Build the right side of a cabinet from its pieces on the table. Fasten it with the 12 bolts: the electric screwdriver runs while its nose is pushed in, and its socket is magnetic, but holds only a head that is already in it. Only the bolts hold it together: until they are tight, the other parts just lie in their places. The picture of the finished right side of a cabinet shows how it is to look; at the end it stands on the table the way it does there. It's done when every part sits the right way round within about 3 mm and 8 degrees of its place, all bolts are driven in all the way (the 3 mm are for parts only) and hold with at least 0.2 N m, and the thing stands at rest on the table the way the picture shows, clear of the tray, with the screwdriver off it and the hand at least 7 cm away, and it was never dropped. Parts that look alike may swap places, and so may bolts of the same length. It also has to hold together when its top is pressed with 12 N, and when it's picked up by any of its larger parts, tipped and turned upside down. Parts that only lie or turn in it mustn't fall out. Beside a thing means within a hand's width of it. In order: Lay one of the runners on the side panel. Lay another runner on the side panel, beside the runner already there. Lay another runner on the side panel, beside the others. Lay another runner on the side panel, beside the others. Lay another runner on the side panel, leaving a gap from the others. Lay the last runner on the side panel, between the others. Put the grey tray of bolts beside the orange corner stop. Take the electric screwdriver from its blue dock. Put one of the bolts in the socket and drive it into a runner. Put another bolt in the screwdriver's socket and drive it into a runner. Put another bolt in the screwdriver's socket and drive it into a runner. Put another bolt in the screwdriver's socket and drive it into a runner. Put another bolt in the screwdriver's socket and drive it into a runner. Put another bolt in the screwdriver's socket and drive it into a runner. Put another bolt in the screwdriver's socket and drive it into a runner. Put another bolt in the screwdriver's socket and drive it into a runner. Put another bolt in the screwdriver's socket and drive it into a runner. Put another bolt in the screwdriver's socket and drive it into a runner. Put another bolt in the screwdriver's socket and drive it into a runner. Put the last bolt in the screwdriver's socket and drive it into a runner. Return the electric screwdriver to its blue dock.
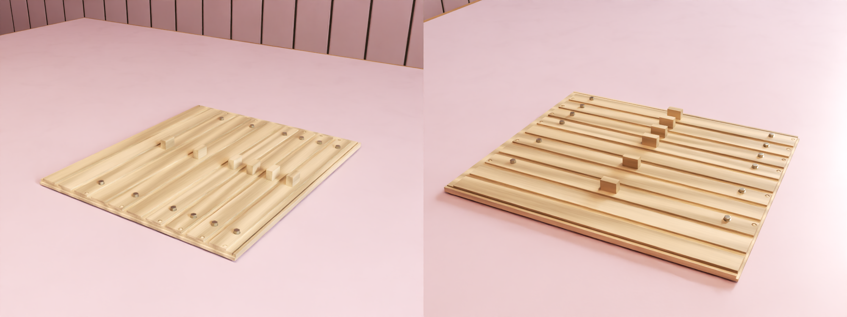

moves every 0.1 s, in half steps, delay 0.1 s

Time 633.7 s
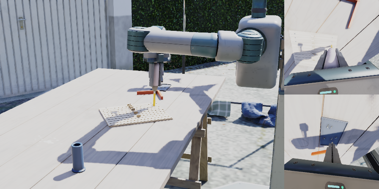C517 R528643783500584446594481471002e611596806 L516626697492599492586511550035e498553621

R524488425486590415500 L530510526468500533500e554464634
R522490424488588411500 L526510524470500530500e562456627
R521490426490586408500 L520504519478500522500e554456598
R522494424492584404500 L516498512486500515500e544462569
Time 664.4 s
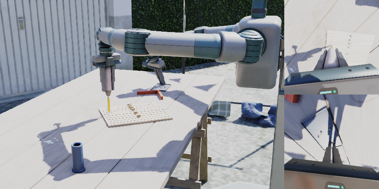C517 R532653804532591526438500578006e593576803 L457623672500600500586499551035e496553596

L505498498
L505498503
L502498505
L498498504
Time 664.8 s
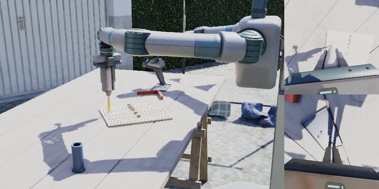C517 R532653804532591526438500578006e593576803 L457623672499600500586500551035e496553595

L496498500
L496494496502500501500
L499494493
L504494493
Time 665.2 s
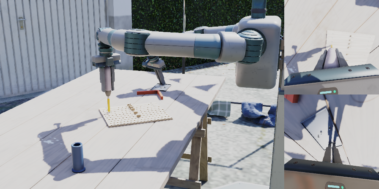C517 R532653804532591526438500578006e593576803 L457624672501600501586499551035e496553596

L507494495
hold
L506496501
L503498504
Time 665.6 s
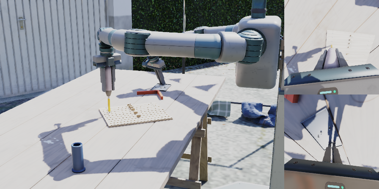C517 R532653804532591526438500578006e593576803 L457623671500600501586500551035e496553594

L501498503
L497496501
hold
L499496497
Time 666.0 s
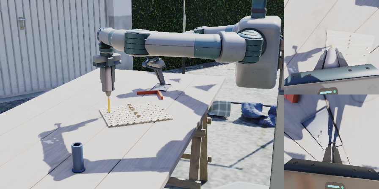C517 R532653804532591526438500578006e593576803 L457624672500600501586500551035e496553595

L502496496
hold
L502498496
hold
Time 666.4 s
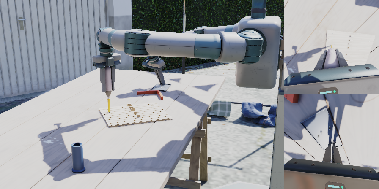C517 R532653804532591526438500578006e593576803 L457624672500600501586499551035e496553595

L503500499
L503498499
hold
hold
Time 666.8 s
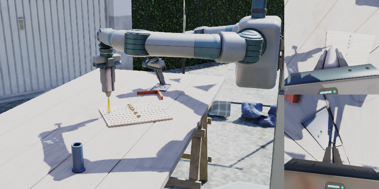C517 R532653804532591526438500578006e593576803 L457624672500600501586500551035e496553595

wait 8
L501498498
R502498496 L500502500
L500506500
R502496496 L499508497
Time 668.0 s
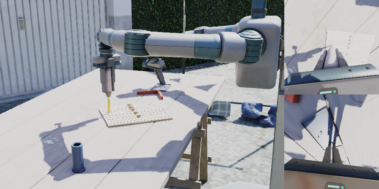C517 R533653803532591526438500578007e593576803 L457624672500600501586499551035e496554595

R502498496 L500510496
L501512494
R501500498 L502510496
L503510499
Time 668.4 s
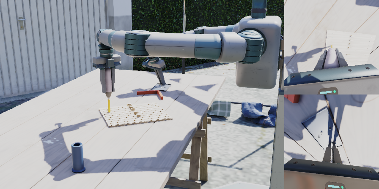C517 R533653803532591526437500578007e593576803 L457625672500600501586499551035e496554595

R501498498500500500503
R501498498500500500503 L500508500
R501498498500500500503 L498508499
L499508497
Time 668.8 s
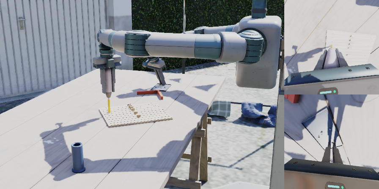C517 R533653803532591525438500578009e593576803 L457625672500600501586500551035e496554595

R500498500500500500497
hold
R501498498502500501495
hold
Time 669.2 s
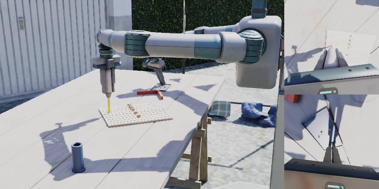C517 R533653803532591525438500578002e593576803 L457626672500600501586499551035e496554596

hold
L501508498
hold
hold
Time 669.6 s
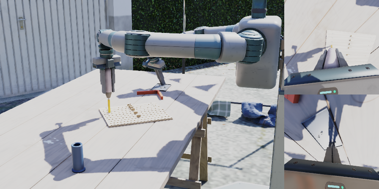C517 R533653803532591526437500578002e593576803 L457626672500600501586499551035e496554596

hold
hold
hold
hold
